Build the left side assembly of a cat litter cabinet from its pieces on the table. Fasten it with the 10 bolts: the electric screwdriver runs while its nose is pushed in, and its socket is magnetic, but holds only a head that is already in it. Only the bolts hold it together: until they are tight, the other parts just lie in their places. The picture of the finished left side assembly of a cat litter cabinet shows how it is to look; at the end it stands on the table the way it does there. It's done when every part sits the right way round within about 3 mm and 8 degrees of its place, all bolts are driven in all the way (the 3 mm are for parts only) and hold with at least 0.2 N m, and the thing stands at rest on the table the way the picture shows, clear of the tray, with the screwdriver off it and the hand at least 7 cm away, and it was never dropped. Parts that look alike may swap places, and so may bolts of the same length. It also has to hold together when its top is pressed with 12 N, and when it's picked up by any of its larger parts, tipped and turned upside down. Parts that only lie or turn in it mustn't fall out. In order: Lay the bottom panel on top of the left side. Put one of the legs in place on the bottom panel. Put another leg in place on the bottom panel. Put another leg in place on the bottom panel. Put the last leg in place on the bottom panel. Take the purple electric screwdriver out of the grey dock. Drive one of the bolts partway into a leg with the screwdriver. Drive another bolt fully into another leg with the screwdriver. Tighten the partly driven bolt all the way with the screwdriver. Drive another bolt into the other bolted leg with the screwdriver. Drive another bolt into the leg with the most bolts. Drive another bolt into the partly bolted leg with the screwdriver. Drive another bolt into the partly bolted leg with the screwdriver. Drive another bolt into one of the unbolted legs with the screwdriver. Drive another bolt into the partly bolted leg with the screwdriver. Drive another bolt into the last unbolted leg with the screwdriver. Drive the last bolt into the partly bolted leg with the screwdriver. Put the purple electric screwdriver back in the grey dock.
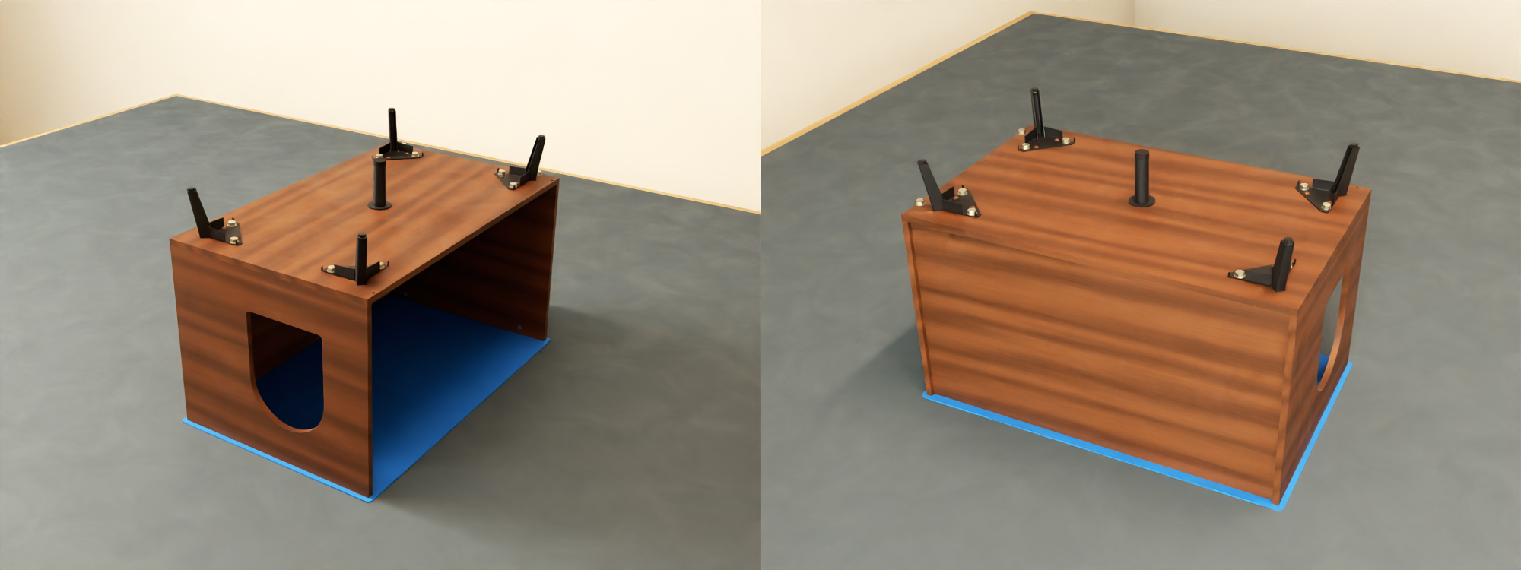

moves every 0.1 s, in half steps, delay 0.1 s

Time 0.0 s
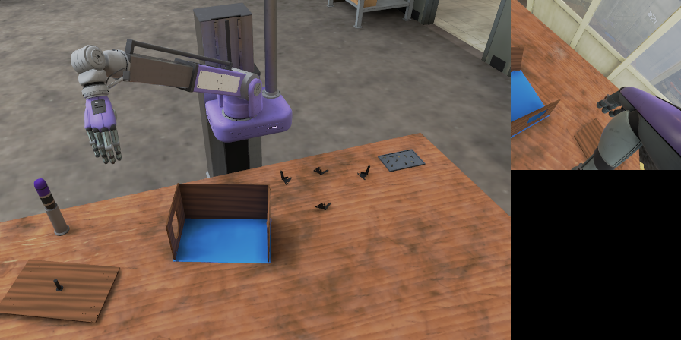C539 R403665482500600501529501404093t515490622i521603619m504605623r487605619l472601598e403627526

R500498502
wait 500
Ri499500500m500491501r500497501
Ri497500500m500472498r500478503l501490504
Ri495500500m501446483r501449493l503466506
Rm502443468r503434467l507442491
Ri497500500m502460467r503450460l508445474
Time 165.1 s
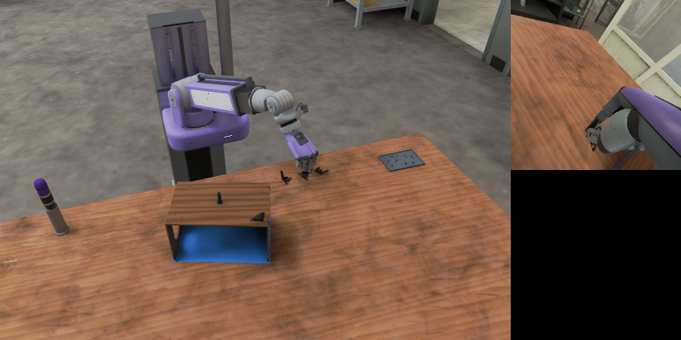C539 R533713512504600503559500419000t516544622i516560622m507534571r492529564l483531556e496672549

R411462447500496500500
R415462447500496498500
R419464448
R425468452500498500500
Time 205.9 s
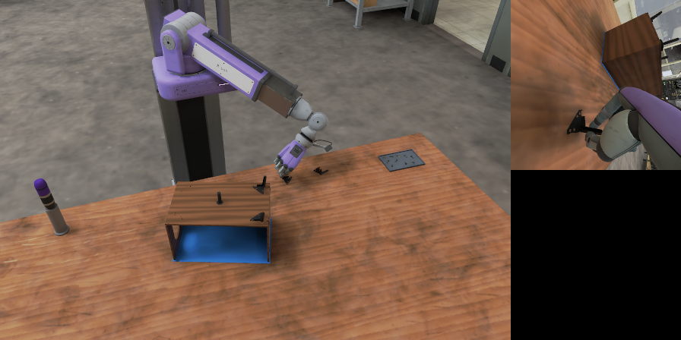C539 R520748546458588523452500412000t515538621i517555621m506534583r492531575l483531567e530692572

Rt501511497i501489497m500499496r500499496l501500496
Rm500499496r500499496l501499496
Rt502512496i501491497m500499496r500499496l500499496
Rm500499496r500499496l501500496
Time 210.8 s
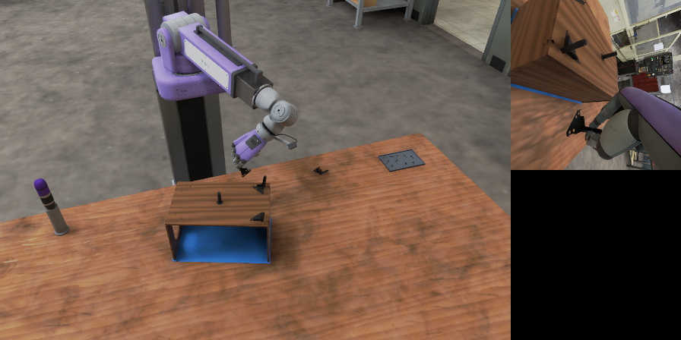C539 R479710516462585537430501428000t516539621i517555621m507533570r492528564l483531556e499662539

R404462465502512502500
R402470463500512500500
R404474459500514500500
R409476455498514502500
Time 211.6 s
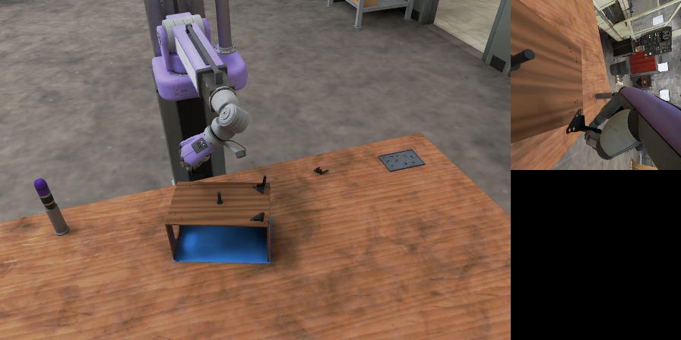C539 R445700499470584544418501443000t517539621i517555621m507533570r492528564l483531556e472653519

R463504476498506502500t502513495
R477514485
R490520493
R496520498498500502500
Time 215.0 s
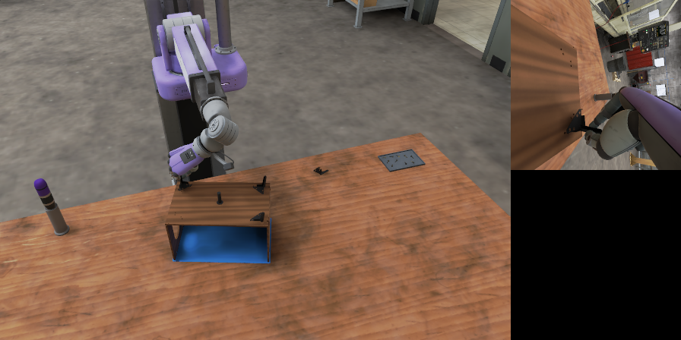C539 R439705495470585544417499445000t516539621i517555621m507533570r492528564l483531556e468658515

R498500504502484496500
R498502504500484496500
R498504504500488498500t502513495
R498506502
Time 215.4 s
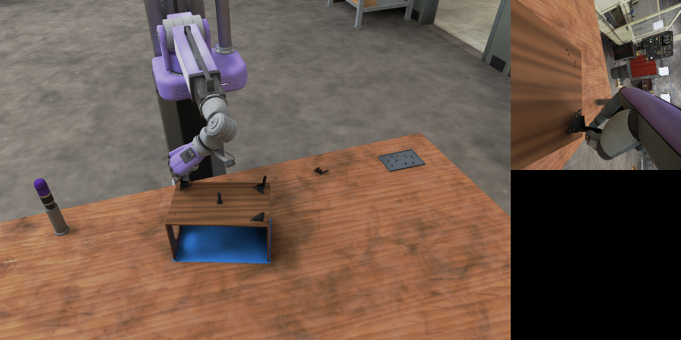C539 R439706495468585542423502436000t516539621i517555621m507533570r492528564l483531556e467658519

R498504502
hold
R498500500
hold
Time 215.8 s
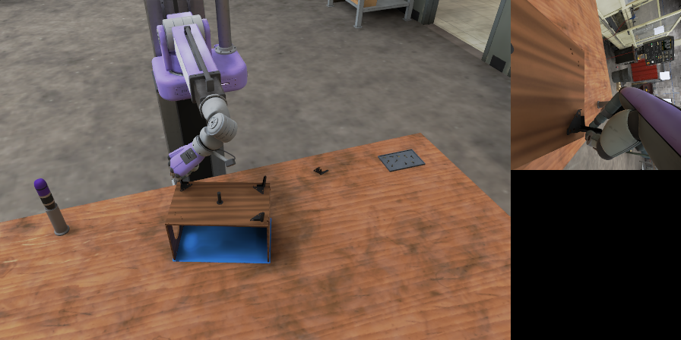C539 R439707495467585541424502435000t516539621i517555621m507533570r492528564l483531556e467659519

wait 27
R498500500500502500500
R498502500498506502500
R498504500498506502500
R498504500500504502500
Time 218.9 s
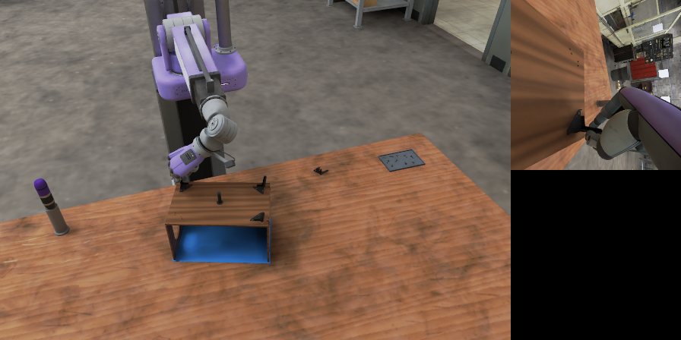C539 R439707495467585542422500438000t516539621i517555621m507533570r492528564l483531556e467659518

R498504502
hold
hold
hold
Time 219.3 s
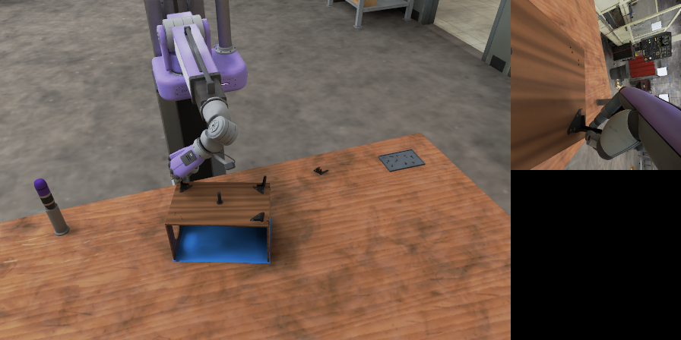C539 R439708495467584542421500438000t516539621i517555621m507533570r492528564l483531556e467660518

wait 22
Rt502510496i501493498
Rt501504498i500497499r500500499
Rt500499500i500501500r500500501
R496500502r499500500
Rt500499500r500500499
Ri500501500r500500499
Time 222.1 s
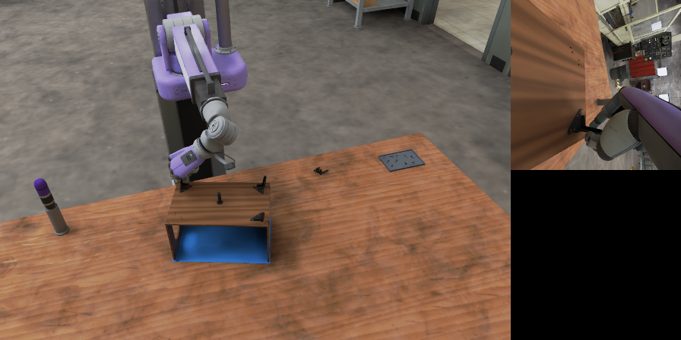C539 R439708496467584542421500438000t516537621i517557621m507533570r492528565l483531556e467660518

Rt500497500i499502501
Rt500493500i499508502m500500504r500500503l500500502
Rt500491500i499509501m500501508r499501506l500500505
Rt500494501i499506501m500502509l499501510
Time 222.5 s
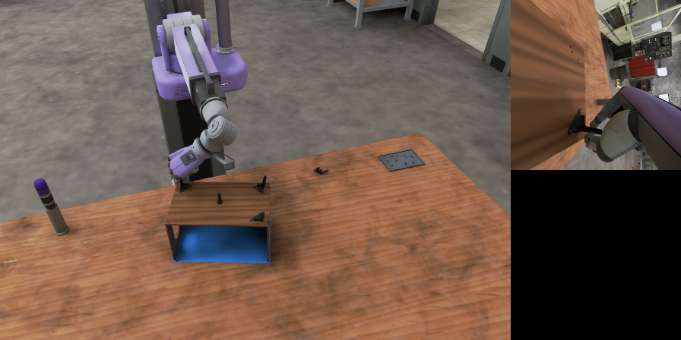C539 R439708496467584542421500438000t515533621i516562622m507532572r492528566l483531557e467660518

Rm500503509r499502509l499501507
Rm499503508
Rm499502507r500502506l500500505
Rl500501506
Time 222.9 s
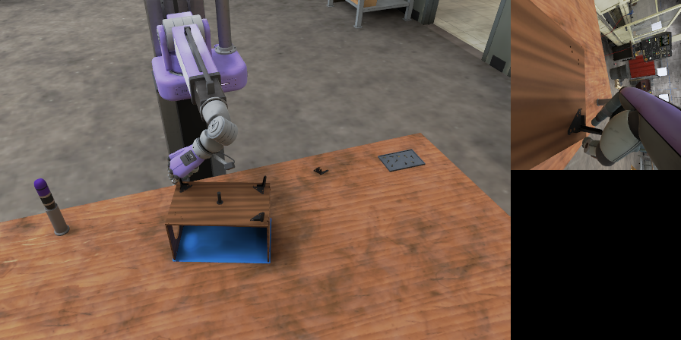C539 R439708496467584542421500438007t515528622i516566623m506536583r491530575l482531565e467660518

Rr500501502
hold
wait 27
R500496500
R502488496
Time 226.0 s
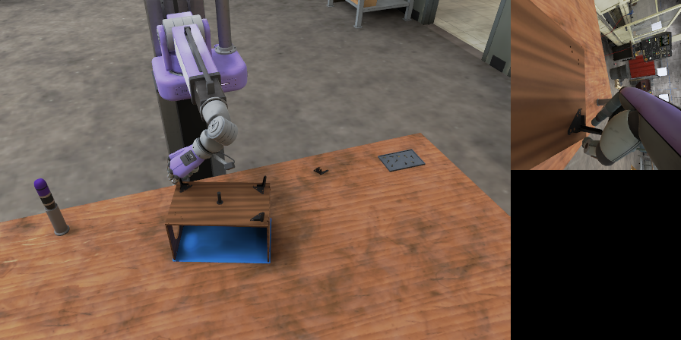C539 R439708496467584542421500438007t515529622i516566623m506536586r491532578l482532570e467660518

R504480494
R506472492
R508472492
R508480496500498494500
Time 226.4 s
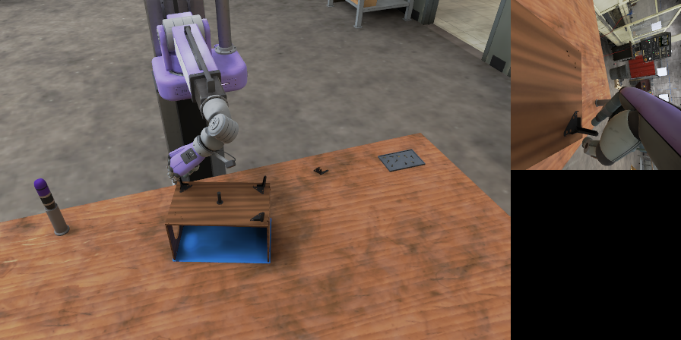C539 R440704494467585542421500438007t515529622i516566623m506536586r491532578l482532570e468656517

R510492499497494486500
R512504503497490480500
R514512505497488476500
R514516507497488474500
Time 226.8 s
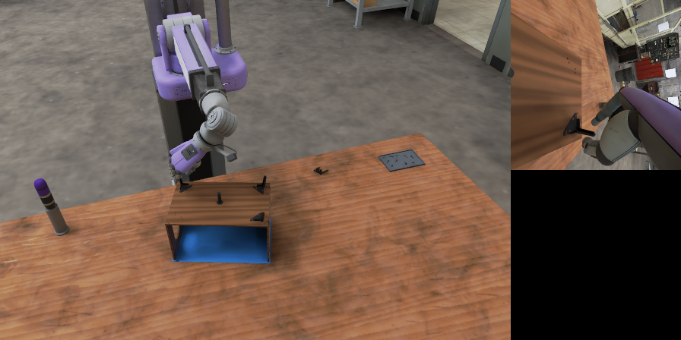C539 R443703494474588540425507434007t515529622i516566623m506536586r491532578l482532570e466653520

R512516505495490476500
R510516505497492480500
R506514506497494486500
R502514504
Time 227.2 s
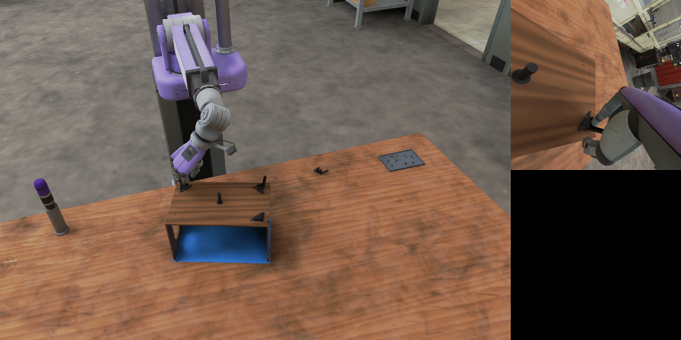C539 R446707495485592536432517429007t515529622i516566623m506536586r491532578l482532570e462653523

R498514502
R498510500
R498506500
R498504500
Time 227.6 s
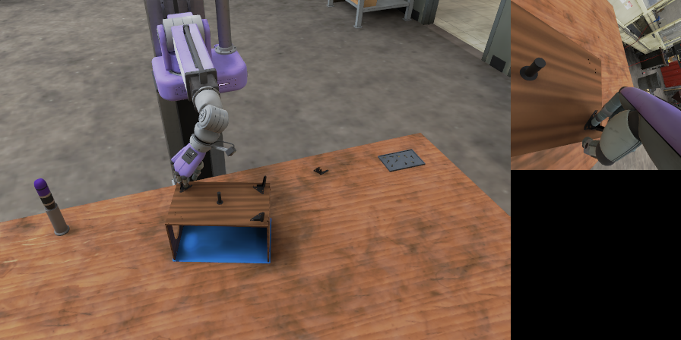C539 R446710495486592535432517428007t515529622i516566623m506536586r491532578l482532570e462655524

hold
R498504502
Ri500501500
hold
Ri500502500
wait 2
R498500502
R498498502
R498492502i500502500
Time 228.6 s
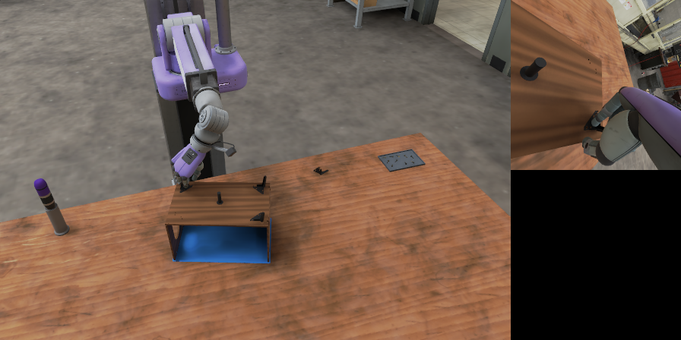C539 R446710495486593535432517428007t515529622i515565623m506536586r491532578l482532570e462655524

R498486500i499502500
R498482500i499500500
R498482500i500499500
R498488500
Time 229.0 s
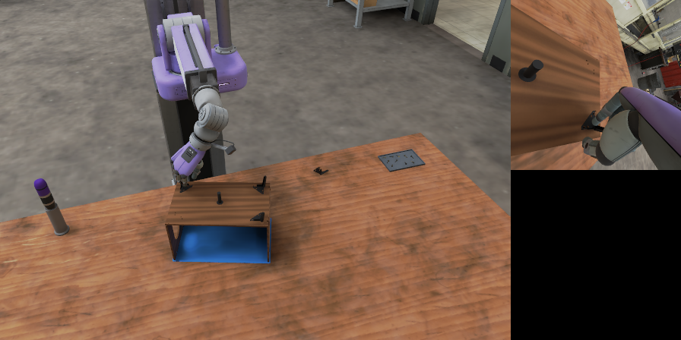C539 R446707495486593535432517428008t515529622i515567623m506536586r491532578l482532570e462652524

hold
hold
hold
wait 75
R500494502
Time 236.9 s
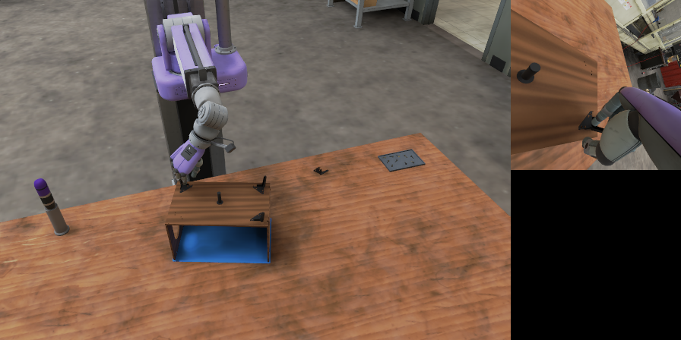C539 R446706495486593535432517428008t515529622i515566623m506536586r491532578l482532570e462652524

R502484502502498498500
R508482504506494496500
R518488505512488493500
R528496506516482491500
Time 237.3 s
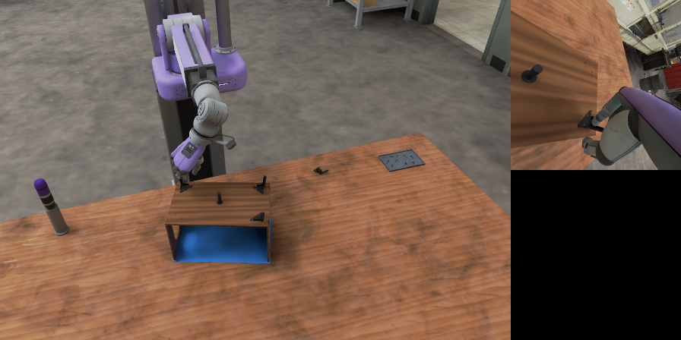C539 R448704495487591539436522426008t515529622i515566623m506536586r491532578l482532570e462649523

R536500506519476487500
R540500508519474485500
R540500508519474485500
R541502510519472485500
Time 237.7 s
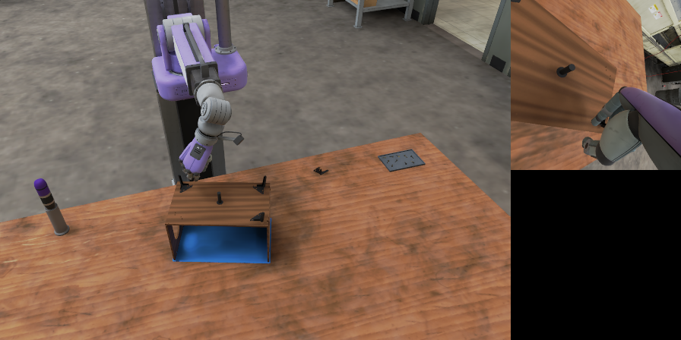C539 R456704497488587548452538421008t515529622i515566623m506536586r491532578l482532570e465648521

R541502510519472485500
R541500512517472485500
R539498514517472485500
R537500514517470485500i500501500
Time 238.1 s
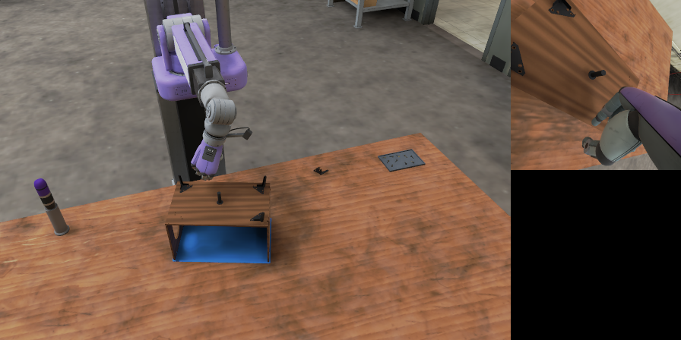C539 R465704500485581557474552419008t515529622i515566623m506536586r491532578l482532570e468647519

R535500514515470485500
R533500514513470485500
R531500514513470485500
R531500514513468485500
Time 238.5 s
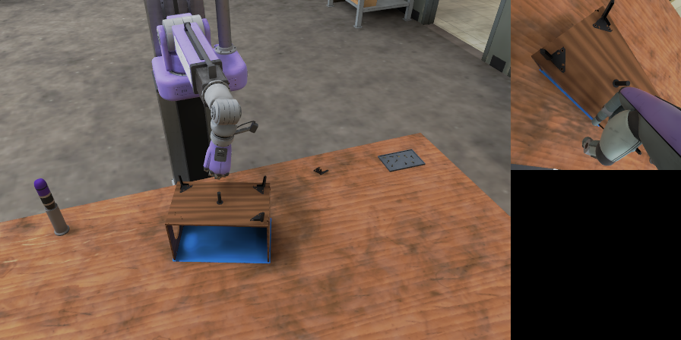C539 R471704502480577561494561421008t515529622i515567623m506536586r491532578l482532570e470647518

R529500516513468487500
R527502519511468487500
R525504519509468487500
R525506521509468487500
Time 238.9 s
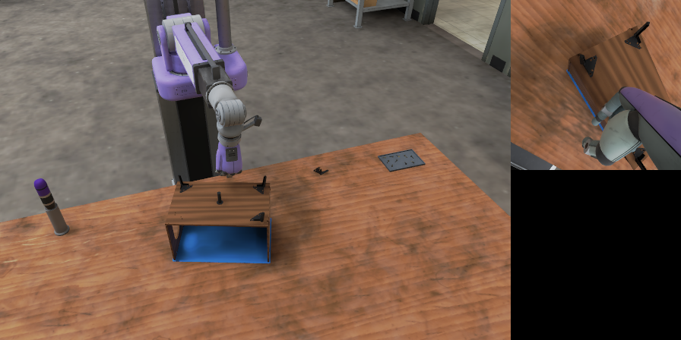C539 R478705506472574561521567429008t515529622i515567623m506536586r491532578l482532570e473648518

R525506521509468487500
R523506523509468487500
R521508523509466487500
R521510523507466488500
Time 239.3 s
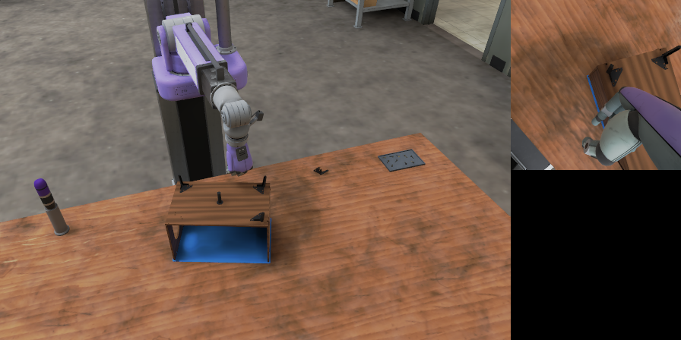C539 R483706511464572559542569441008t515529622i515567623m506536586r491532578l482532570e476650519

R521512523505466488500
R521512523505466490500
R519512523505466490500
R521514523505466488500
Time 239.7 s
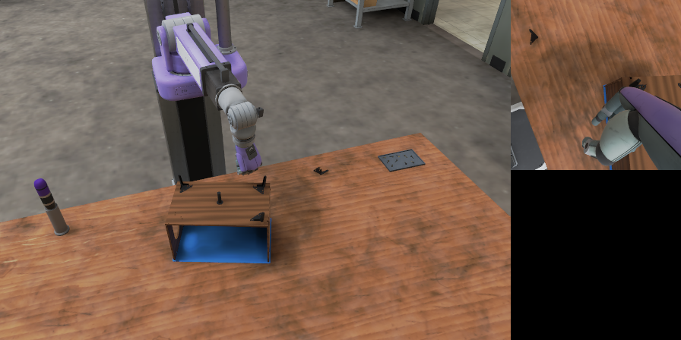C539 R487709515455573551560567457008t515529622i515567623m506536586r491532578l482532570e479653521

R523516525503466488500
R523516525503466488500
R525516525503466488500
R529516524501466488500
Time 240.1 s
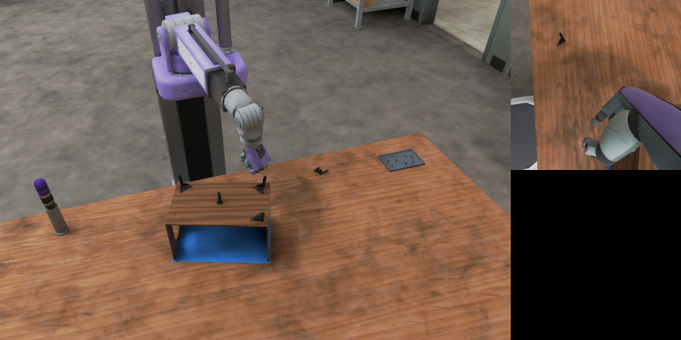C539 R492713519450576542574562476008t515529622i515567623m506536586r491532578l482532570e483656525

R531520524499466486500
R535522524499466486500
R539522526497468486500
R545522526497468484500
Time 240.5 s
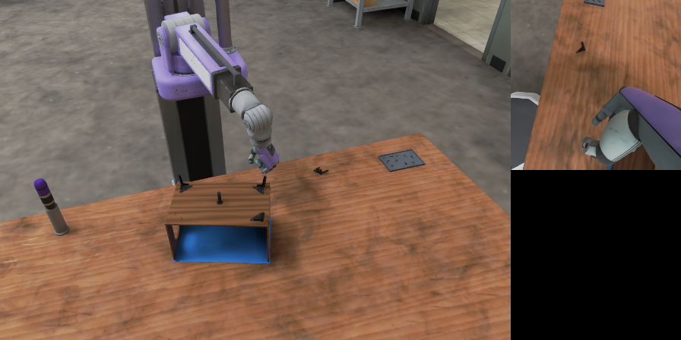C539 R500718524449581528583555495008t515529622i515567623m506536586r491532578l482532570e489659529

R547522525497468484500
R553524525495468484500
R558524527495468482500
R560524529495468482500
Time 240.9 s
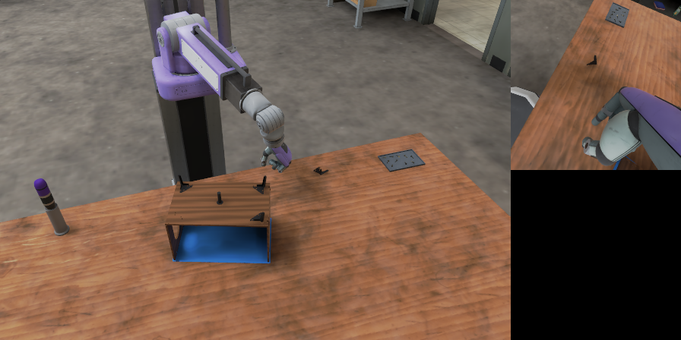C539 R511723529453587514588546514008t515529622i515567623m506536586r491532578l482532570e496663534

R560524529495468482500
R558522527497468484500
R558520529499466486500
R554518529501466486500
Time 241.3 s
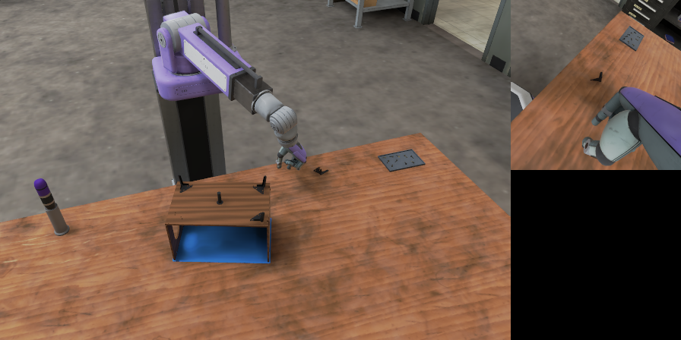C539 R524728534460592502587537534008t515529622i515567623m506536586r491532578l482532570e505668539

R547516525501466486500
R541512522501466488500
R539508520503466490500
R537508520505464490500
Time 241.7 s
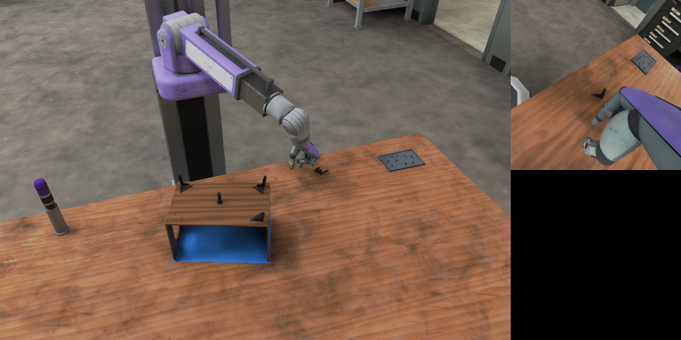C539 R534732539468595494578529555008t515529622i515567623m506536586r491532578l482532570e513671541

R535508518505466490500
R533508516506466492500
R531506516506466492500
R529506516507464490500
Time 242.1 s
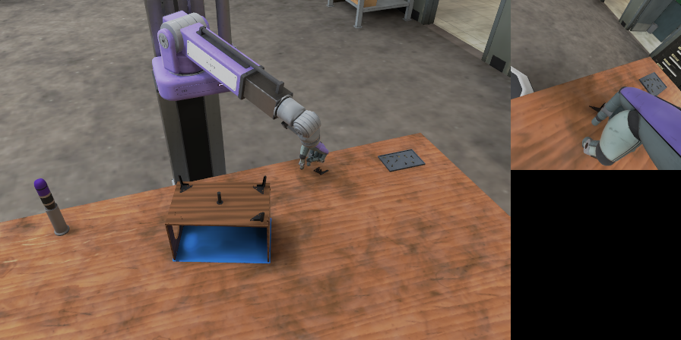C539 R542733542476597491563522574008t515529622i515567623m506536586r491532578l482532570e521673540

R527504515507466490500
R527504513509466489500
R527504513509466489500
R525504513509466489500
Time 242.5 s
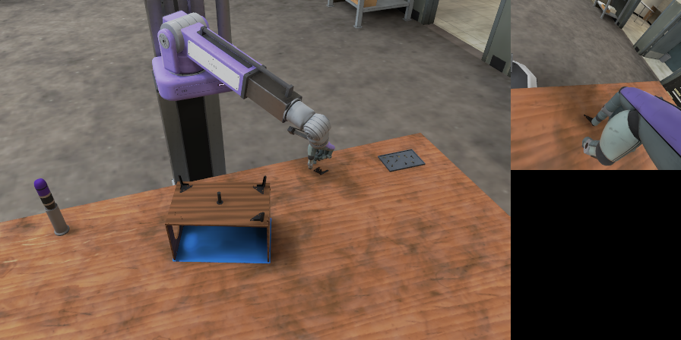C539 R548735545486599492544513589008t515529622i515567623m506536586r491532578l482532570e528676539

R525504515509466489500
R525504515509468487500
R523504513509470487500
R519508511507474490500
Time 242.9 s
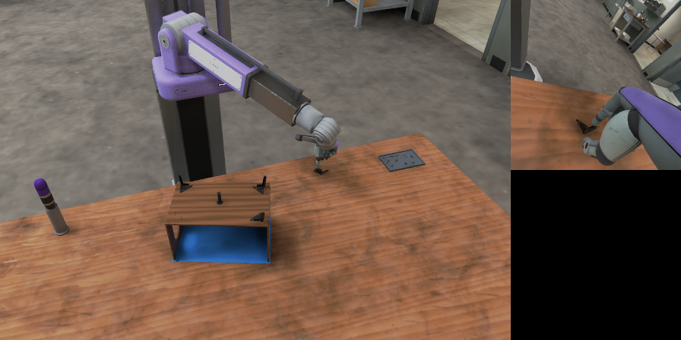C539 R554736548496600497523504597008t515529622i515567623m506536586r491532578l482532570e535679538

R514514507506480492500
R508518506504486496500
R504518504
R500512502
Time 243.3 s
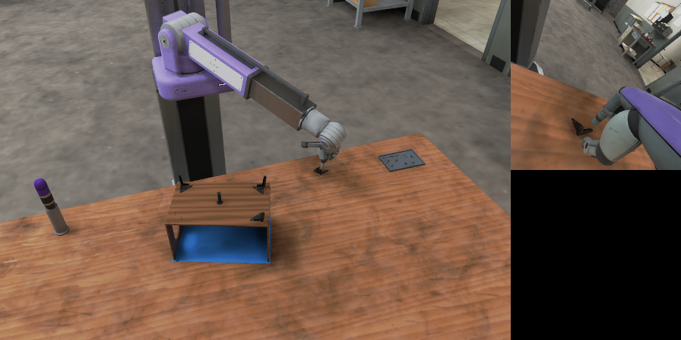C539 R557740549499600499512501599008t515529622i515567623m506536586r491532578l482532570e538683537

hold
hold
hold
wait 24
R498502500
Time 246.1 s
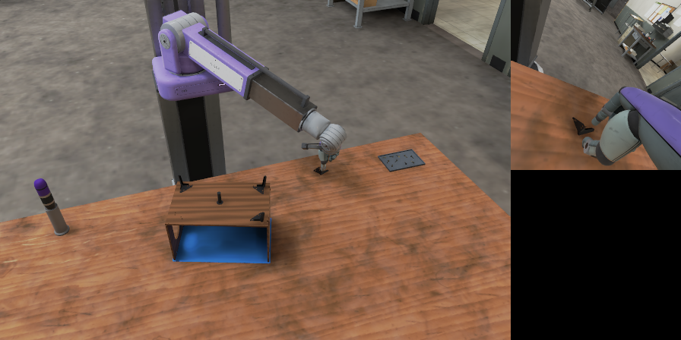C539 R557740549499600499512501599008t515529622i515567623m506536586r491532578l482532570e538683537

R498506500502500498500
R498508500
R498508500
R494506496
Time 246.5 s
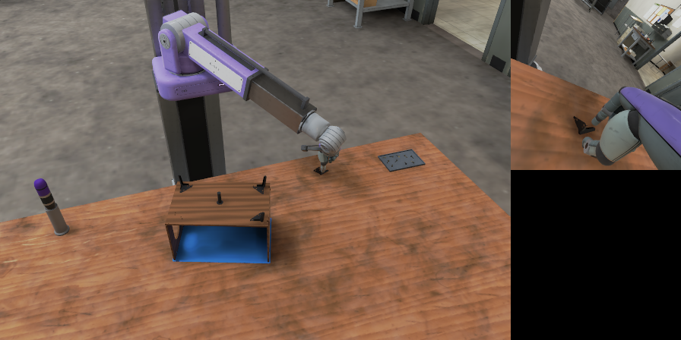C539 R557742549500600500512500599008t515529622i515567623m506536586r491532578l482532570e538685537

R489502491
R485500487
R483500487
R481502487
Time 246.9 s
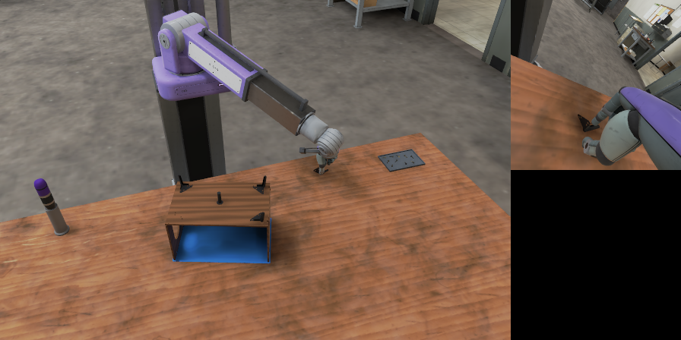C539 R554743547500600500512500599008t515529622i515567623m506536586r491532578l482532570e536686535

R483502485
R483506483
R483508485
R483512487
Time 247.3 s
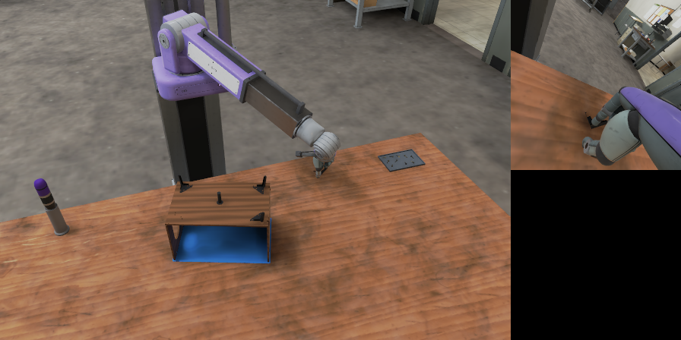C539 R551744543500600500513500599008t515529622i515567623m506536586r491532578l482532570e533687532

R485512489
R490508493
hold
hold
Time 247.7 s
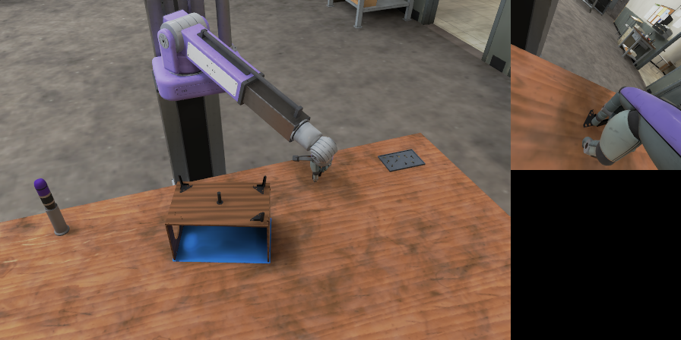C539 R549746542500600500512500599008t515529622i515567623m506536586r491532578l482532570e532689530

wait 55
R498496500
R498488502
R498482506
R501480516502500500500
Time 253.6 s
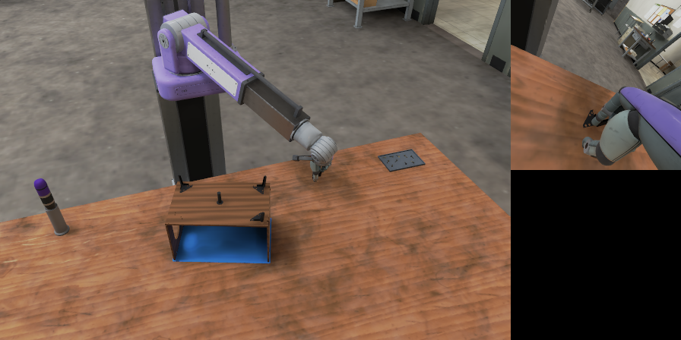C539 R549745542500600500512500599008t515529622i515567623m506536586r491532578l482532570e532687531

R505482524
R509480524
R513480519502502500500
R517486519
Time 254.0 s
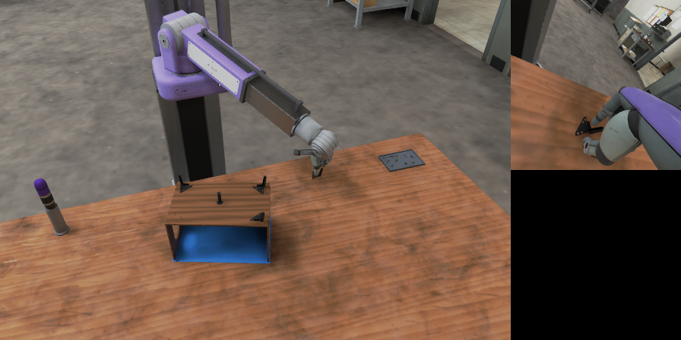C539 R551741546500600501513499599008t515529622i515567623m506536586r491532578l482532570e533684534

R519494517
R519496513498502500500
R515500509498502498500
R508512506498502498500
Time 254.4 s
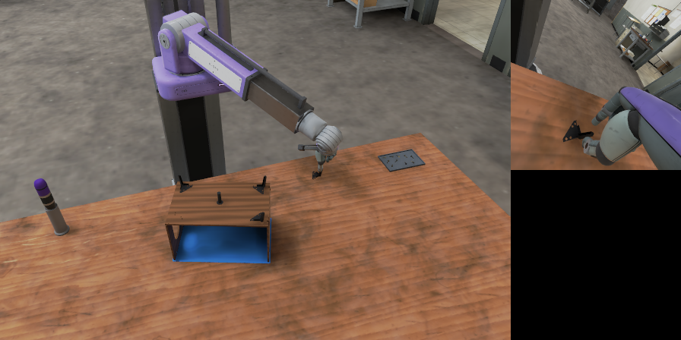C539 R555740549500600501514499599008t515529622i515567623m506536586r491532578l482532570e536684537

R502520502
R498520500
R496514500
hold
